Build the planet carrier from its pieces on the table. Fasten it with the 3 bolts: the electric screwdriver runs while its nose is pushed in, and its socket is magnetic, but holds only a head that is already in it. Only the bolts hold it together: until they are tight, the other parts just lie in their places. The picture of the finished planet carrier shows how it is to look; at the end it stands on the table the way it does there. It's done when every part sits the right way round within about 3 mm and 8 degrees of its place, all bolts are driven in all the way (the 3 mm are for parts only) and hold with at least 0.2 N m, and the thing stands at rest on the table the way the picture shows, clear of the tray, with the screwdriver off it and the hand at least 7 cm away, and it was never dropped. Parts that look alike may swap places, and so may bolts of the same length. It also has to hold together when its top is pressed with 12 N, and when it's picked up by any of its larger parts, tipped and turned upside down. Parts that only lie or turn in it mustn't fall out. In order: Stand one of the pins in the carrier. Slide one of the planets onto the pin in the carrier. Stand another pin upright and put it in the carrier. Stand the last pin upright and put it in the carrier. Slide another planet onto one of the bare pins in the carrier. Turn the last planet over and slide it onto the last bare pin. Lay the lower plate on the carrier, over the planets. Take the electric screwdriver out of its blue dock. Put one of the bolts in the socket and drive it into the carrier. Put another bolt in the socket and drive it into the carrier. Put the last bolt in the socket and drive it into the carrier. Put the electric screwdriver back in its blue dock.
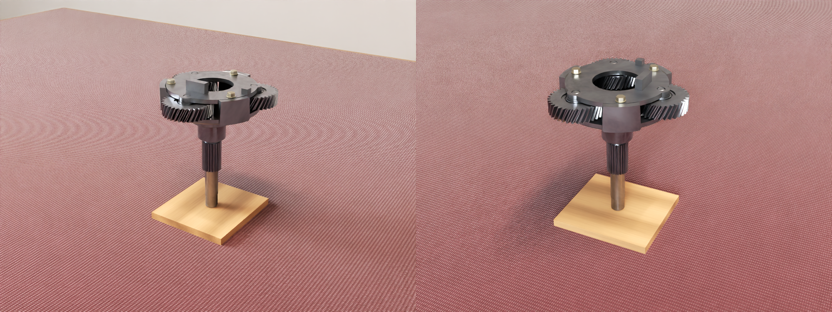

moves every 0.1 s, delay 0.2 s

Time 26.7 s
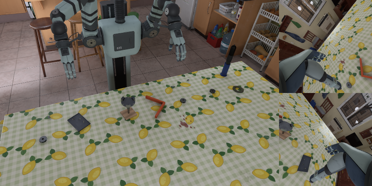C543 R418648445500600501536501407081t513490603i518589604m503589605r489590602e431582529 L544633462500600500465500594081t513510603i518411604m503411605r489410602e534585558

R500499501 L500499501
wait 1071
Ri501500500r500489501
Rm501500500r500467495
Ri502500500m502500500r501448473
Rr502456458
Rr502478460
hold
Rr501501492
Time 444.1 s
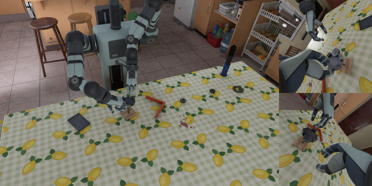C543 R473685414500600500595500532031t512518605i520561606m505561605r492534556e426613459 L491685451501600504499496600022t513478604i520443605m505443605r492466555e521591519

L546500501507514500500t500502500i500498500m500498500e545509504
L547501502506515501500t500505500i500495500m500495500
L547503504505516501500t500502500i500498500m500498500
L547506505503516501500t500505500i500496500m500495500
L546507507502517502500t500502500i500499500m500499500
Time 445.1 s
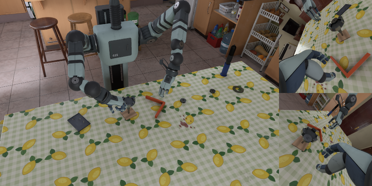C543 R474685414499600500595500532031t512518605i520561606m505561605r492534556e426613459 L540692456503599515554486583040t512487604i520434605m505435605r492466555e560602529

L542513515495515503500t500505500i500495500m500495500
L540514516495515502500m500496500
L538516518495515502500
L533518518494514502500
L528520517494511502500
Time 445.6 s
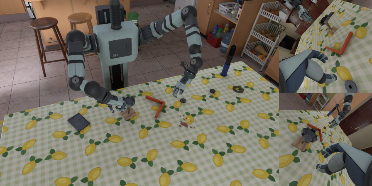C543 R474685414499600500595500532031t512518605i520561606m505561605r492534556e426613459 L562700464501600506575495566052t512492604i520429605m505429605r492466555e571611535

L518521512496507501500
L510520507498504500500
L503515503
L500509501
L499504500500500500500
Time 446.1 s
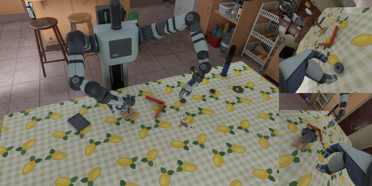C543 R474685414499600500595500532031t512518605i520561606m505561605r492534556e426613459 L572711470500600499583501556052t512493604i520428605m505429605r492466555e576619535

hold
hold
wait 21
L498500501
L497502501
L496503502
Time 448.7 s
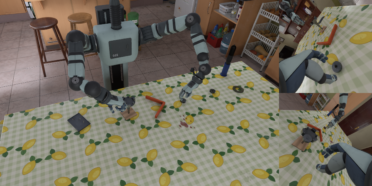C543 R474685414499600500595500532031t512518605i520561606m505561605r492534556e426613459 L571712469499600499583501556052t512493604i520428605m505429605r492466555e576620534

L497504502
L498504502
L498504502
L497504502
L497504502
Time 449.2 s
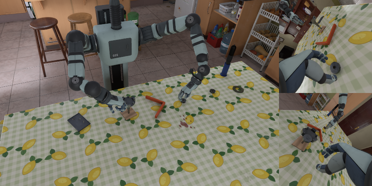C543 R474685414499600500595500532031t512518605i520561606m505561605r492534556e426613459 L570714470499600499583501556052t512493604i520428605m505429605r492466555e577620534

L498504502e503506499
L498505502
L499505501
L499505501
L499504501
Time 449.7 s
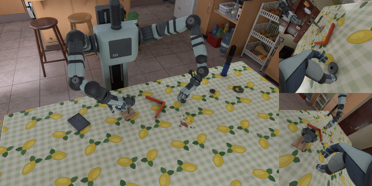C543 R474684414499600500595500532031t512518605i520561606m505561605r492534556e426613459 L570717470499600499583501556052t512493604i520428605m505429605r492466555e577622534

L499503501
L499502501
L499501501
L499501501
hold
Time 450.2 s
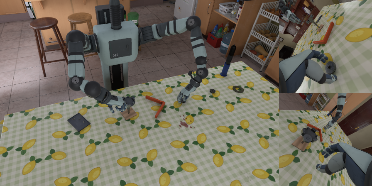C543 R474685414499600500595500532031t512518605i520561606m505561605r492534556e426613459 L570719471499600499583501556052t512493604i520428605m505429605r492466555e578623533

L499500500
L499500500
hold
L499500501
L499501501
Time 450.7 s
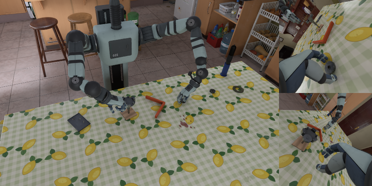C543 R474685414499600500595500532031t512518605i520561606m505561605r492534556e426613459 L570720470499600499583501556052t512493604i520428605m505429605r492466555e578624533

hold
hold
hold
hold
Lm500499500
Lt501500500
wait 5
Lt500500501m500500501
hold
hold
Lm500499500
Lt500499500i500502501m500502500
Lt500491499i500506500m500505499r500500499
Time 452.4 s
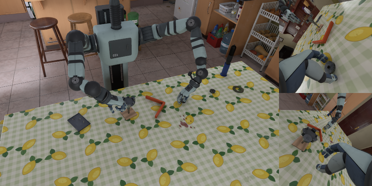C543 R474685414499600500595500532031t512518605i520561606m505561605r492534556e426613459 L570720470500600499583501556052t513493605i520428605m505429606r492466555e578624533

Lt501484498i499509499m500509498r500500497
Lt501480497i499510499m500510498
L499499500t501483497i499510499m500511498
L499499500t501487497i500510499m500510499r500500498
Lt501486497r500500498
Lt500489498i500507499m500507499r500500498
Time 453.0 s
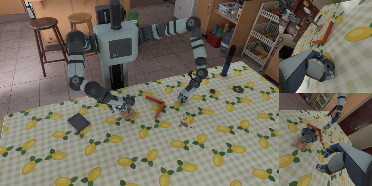C543 R474685414499600500595500532031t512518605i520561606m505561605r492534556e426613459 L570720470500600500583501556032t513482604i520437605m505438604r492466552e578624533

L499500501t500493499i499504499m500504499r500500498
Lt500496499i499502499m500502499r500500498
L500501501t500498500i499501500m500501500r500499498
Lt500499500m500501500r500499499
L500500501r500499501
Lt500493499i500505500m500504499
Lt501485497i499508499m500508498
Lt501482496i499509498m500509497r500499499
Lt501480495i499512498m500511497r500499498
L499500501
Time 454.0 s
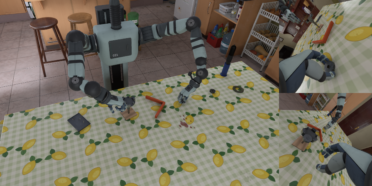C543 R474685414499600500595500532031t512518605i520561606m505561605r492534556e426613459 L570720470500600499583501556032t513483604i520438605m505439605r492464549e578624533

hold
Lt501481495r500500499
hold
Lt501482495
Lt501482496i498510498
Lt501483496i498509498m500509498e486492479
hold
Lt501484497m500508498
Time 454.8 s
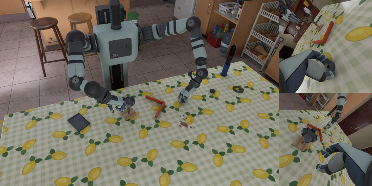C543 R474684414499600500595501532031t512518605i520561606m505561605r492534556e426613459 L570720470499600499583501556032t513483604i520439606m505439605r492464547e576622530

Lt501485497i499508498
Lm500507498
Lt501485497
hold
Lt501484496
Lm500508497
Lt501483496
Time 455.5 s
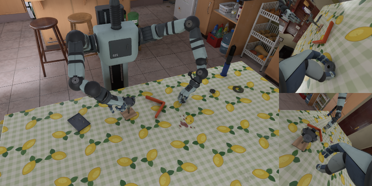C543 R474685414499600500595500532031t512518605i520561606m505561605r492534556e426613459 L570720470500600500583501556032t513483604i520440605m505440605r492464547e574621528

Lt501480495i499509498m500509497
Li499510498
Lt501479495
Lt501480495
hold
Lt501481496
hold
hold
Lt501482496i499509498
Lt501483496m500508497
Lt501484496i499508498
hold
Lt501483496
Lt502480495i498510498m500509497
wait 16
L499499501t502481496
L499498501
L499497501t502480495
L499495500t501481496
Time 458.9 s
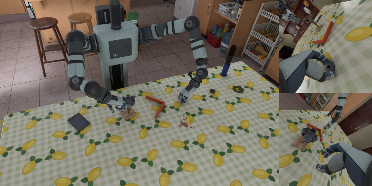C543 R474685414499600500595500532031t512518605i520561606m505561605r492534556e426613459 L570720471499600500583501556032t513483604i520439605m505440605r492464547e574621528

L498490499500501500500t501482496i499509498
L495485499500502500500t501483496
L486482496500505500500m500508497
L477480492500508500500t501484496
L468480488500512500500m500508498
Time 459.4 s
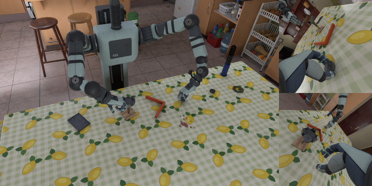C543 R474684414499600500595500532031t512518605i520561606m505561605r492534556e426613459 L567715469499600500585501553032t514484604i520439605m505440605r492464547e572618528

L462481485500514500500t501482496
L459483485500515500500t501480495i498510498m500509497
L458483485500516500500
L459483485500516500500
L459483485500516500500
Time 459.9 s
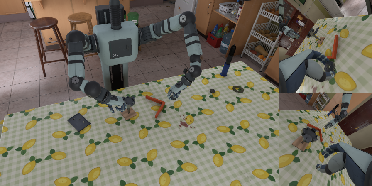C543 R474685414499600500595500532031t512518605i520561606m505561605r492534556e426613459 L548705461499600500596501530032t513484604i519440605m505440605r492464547e563612520

L459483485500516500500
L458483485500516501500
L459482486500515501500
L461481486500515500500
L461481486499516500500
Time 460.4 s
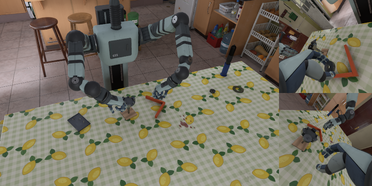C543 R474685414499600500595500532031t512518605i520561606m505561605r492534556e426613459 L526696453499600500600501500032t513484604i519439605m505440605r492464547e552611510

L460482485499516500500
L459482484500516500500
L459483485500515500500
L462485486500514501500
L466489488500513501500
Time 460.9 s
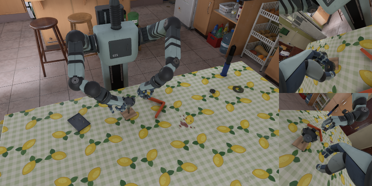C543 R474685414499600500595500532031t512518605i520561606m505561605r492534556e426613459 L505687444499600500596501471032t513484604i519439605m505440605r492464547e540614500

L475497492500510500500
L484504496499507500500
L492507499
L498507500
L501505501500500500500
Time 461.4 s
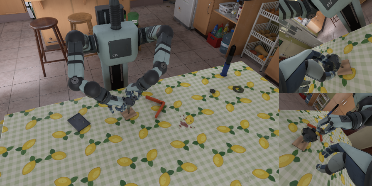C543 R474685414500600500595500532031t512518605i520561606m505561605r492534556e426613459 L493686439499600500590501456032t513484604i519439605m505440605r492464547e532621493

hold
Lt500480495
hold
hold
Lt501482496i499510498
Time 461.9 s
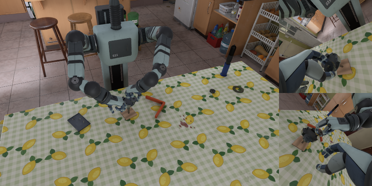C543 R474685414500600500595500532031t512518605i520561606m505561605r492534556e426613459 L493688439499600500590501456032t513483604i519439605m505440605r492464547e532622493

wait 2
Lt502483497i499509498m500508498
hold
Lt502484497i499508498
Lt501485497m500507498
Lt501486497i499507498m500506498
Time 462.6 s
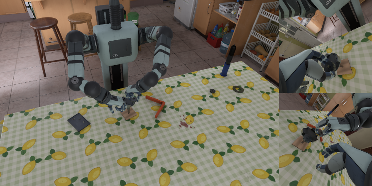C543 R474685414500600500595500532031t512518605i520561606m505561605r492534556e426613459 L493688439499600500590501456032t513484605i519440605m506440605r492464547e532622493

Lt500487497
hold
Lt501483497m500507498
Lt502479495i499509498m500508497
Lm500509497
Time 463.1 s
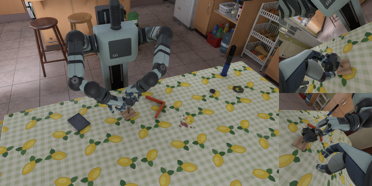C543 R474685414500600500595500532031t512518605i520561606m505561605r492534556e426613459 L493688439499600500590501456032t513484605i519440605m506440605r492464547e532622493

hold
Lt501481495
Lt501482496
Lm500508497
hold
Lt501483496
hold
Lt501482496
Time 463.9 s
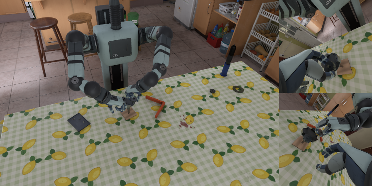C543 R474685414500600500595500532031t512518605i520561606m505561605r492534556e426613459 L493688439499600500590501456032t513484605i520440605m506440605r492464547e532622493

Lt501481495
hold
hold
hold
Lt502480495m499509497
Li499510498
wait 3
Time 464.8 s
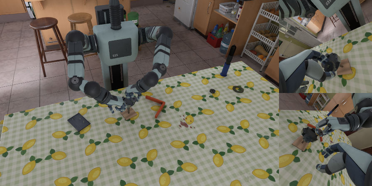C543 R474685414500600500595500532031t512518605i520561606m505561605r492534556e426613459 L493688439499600500590501456031t513483604i520440605m505440605r492464547e532622493

Lt501481496
Lt501482496
Li499509498
Lt501483496m500508497
hold
Lt501484497m501508498
Lt501483496
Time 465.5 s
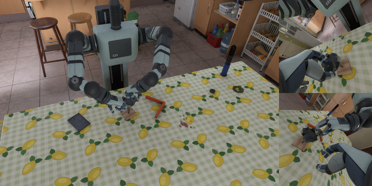C543 R474685414500600500595500532031t512518605i520561606m505561605r492534556e426613459 L493688439499600500590501456031t513484604i520440605m505440604r492464547e532622493

Lt501482496
Lt501483496
Lt501484497m499507498
Li498508499
hold
Li499508498
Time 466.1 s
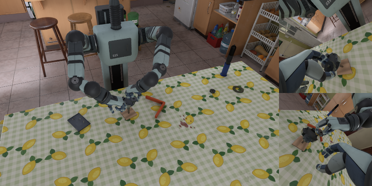C543 R474685414500600500595500532031t512518605i520561606m505561605r492534556e426613459 L493688439499600500590501456032t513484605i520440605m505440605r492464547e532622493

Lt501486497
Lt500487497i499507498m501506498
Lt500488498
Lt501485497m500507498
Lt501481495i499509498m500508497
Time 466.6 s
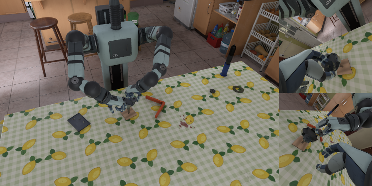C543 R474685414500600500595500532031t512518605i520561606m505561605r492534556e426613459 L493688439499600500590501456032t513484605i520440605m505440605r492464547e532622493

Lt501480495
hold
Lm500509497
hold
Lt501481496
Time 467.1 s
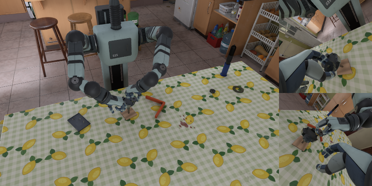C543 R474685414500600500595500532031t512518605i520561606m505561605r492534556e426613459 L493688439499600500590501456031t513484605i520440605m506440605r492464547e532622493

Lt501482496
hold
Lt501483496m500508497
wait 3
L499503502501500499500m500508498
L499507502502500499500t502482496
L499510502503500499500
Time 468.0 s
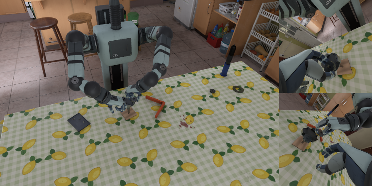C543 R474685414500600500595500532031t512518605i520561606m505561605r492534556e426613459 L493688439499600500590501456031t513484605i520440605m506440604r492464547e532622492

L500510501t501483496
L500509501
L500507502500500500500t501484497m500507498
L500504503i499508499
L500503502
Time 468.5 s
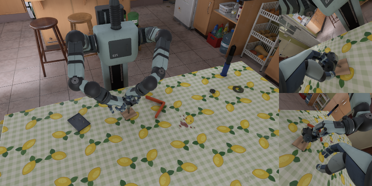C543 R474685414500600500595500532031t512518605i520561606m505561605r492534556e426613459 L493693439500600503590501456032t513484605i520440605m506440605r492464547e531625491

L500502501t501483496
L500501501t501485497
Lt501486497i499507498
L501501502m499506498
hold
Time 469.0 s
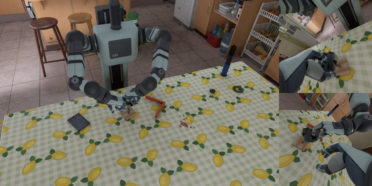C543 R474685414500600500595500532031t512518605i520561606m505561605r492534556e426613459 L493693439500600504590501456032t513484605i520440606m506440605r492464547e531626491

Lt501482496i499508498m500507498
Lt501480495i499509498m500508497
L501500502t501479495i498510498
Lm500509497
L501501502
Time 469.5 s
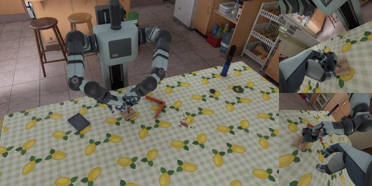C543 R474685414500600500595500532031t512518605i520561606m505561605r492534556e426613459 L493693439500600504590501456031t513484604i520440605m505440604r492464547e531626491

L500501502i499510498
hold
L500500501
hold
L500501501
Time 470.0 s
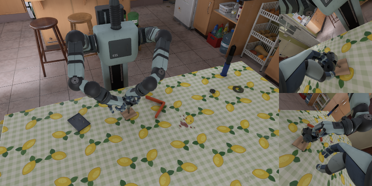C543 R474685414500600500595500532031t512518605i520561606m505561605r492534556e426613459 L493693439500600504590501456031t513484604i520440605m506440604r492464547e531626491

hold
L501501501
L502500501
L502500502
hold
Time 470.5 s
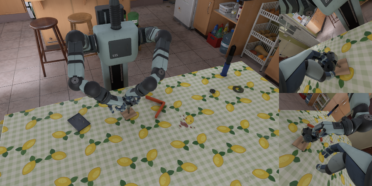C543 R474685414500600500595500532031t512518605i520561606m505561605r492534556e426613459 L493693439500600504590501456031t513484604i520440605m506440604r492464547e531626490

L501501502
L500501503
L500500502
Lt502481496
Lm500508498
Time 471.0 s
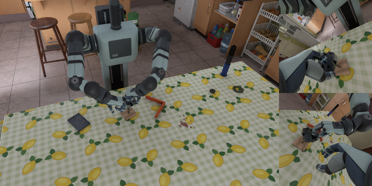C543 R474685414500600500595500532031t512518605i520561606m505561605r492534556e426613459 L493693439500600504590501456031t513484605i520440605m506440604r492464547e531625491

hold
hold
Lt501482496i499509498
Lt501483496e497511495
Lm499507498
hold
